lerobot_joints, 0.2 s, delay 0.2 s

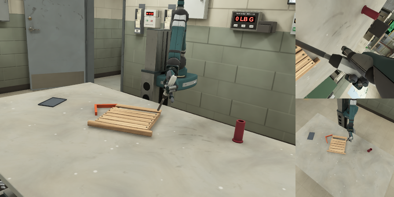R joints 63 24 117 -30 -94, 318 -581 176, -19 -95 -25, 96 -12 -27, 0, tips 65 96 79, 22 32 69, 4 34 59. Torso joints 508. Base. Camera 977 -1580 501, -57 77 -29, 79 60 6
{"j1.pos": 63.0, "j2.pos": 23.7, "j3.pos": 117.3, "j4.pos": -29.9, "j5.pos": -93.8, "grip.pos": 0, "thumb_x.pos": 64.9, "thumb_y.pos": 95.7, "thumb_z.pos": 78.6, "index_x.pos": 21.5, "index_y.pos": 32.1, "index_z.pos": 68.5, "middle_x.pos": 4.5, "middle_y.pos": 33.6, "middle_z.pos": 58.6, "t1.pos": 507.7, "forward.pos": 0.0, "left.pos": 0.0, "turn_left.pos": 0.0}

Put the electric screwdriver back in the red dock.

{"j1.pos": 58.5, "j2.pos": 21.9, "j3.pos": 111.6, "j4.pos": -26.4, "j5.pos": -85.0, "grip.pos": 0, "thumb_x.pos": 64.2, "thumb_y.pos": 95.4, "thumb_z.pos": 79.5, "index_x.pos": 22.1, "index_y.pos": 34.0, "index_z.pos": 63.0, "middle_x.pos": 4.9, "middle_y.pos": 38.4, "middle_z.pos": 54.3, "t1.pos": 507.7, "forward.pos": 0.0, "left.pos": 0.0, "turn_left.pos": 0.0}
